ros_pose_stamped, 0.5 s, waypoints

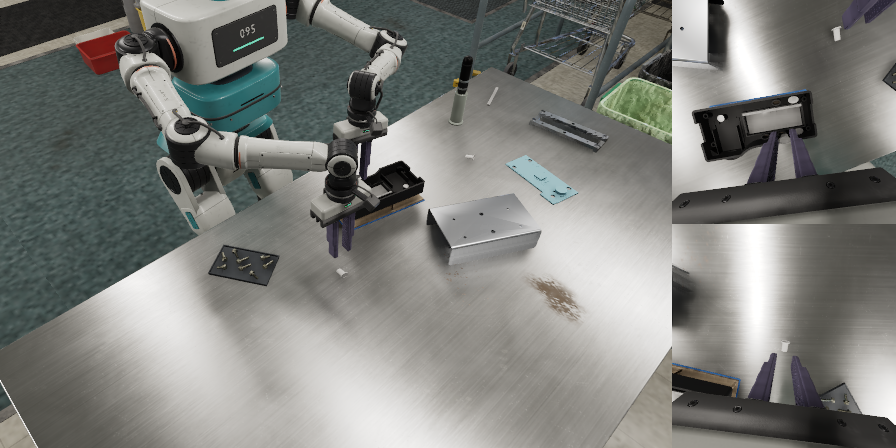R 584 -152 845, 0 0 -100, -21 -98 0, 27. L 461 58 864, 1 -3 -100, -34 -94 2, 22. Base. Camera 1119 -791 1745, -46 54 -70, 75 66 1
right_pose: {position: {x: 0.5838, y: -0.1518, z: 0.8449}, orientation: {x: 0.994, y: -0.107, z: 0.002, w: 0.001}}
right_gripper: {position: 0.0269}
left_pose: {position: {x: 0.4614, y: 0.0579, z: 0.8640}, orientation: {x: 0.985, y: -0.170, z: 0.007, w: 0.013}}
left_gripper: {position: 0.0217}
base: {forward: 0.0000, left: 0.0000, turn_left: 0.000}

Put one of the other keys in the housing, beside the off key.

right_pose: {position: {x: 0.5836, y: -0.1517, z: 0.8450}, orientation: {x: 0.994, y: -0.108, z: 0.003, w: -0.001}}
left_pose: {position: {x: 0.4600, y: 0.0642, z: 0.8463}, orientation: {x: 0.987, y: -0.158, z: -0.004, w: 0.003}}
left_gripper: {position: 0.0157}
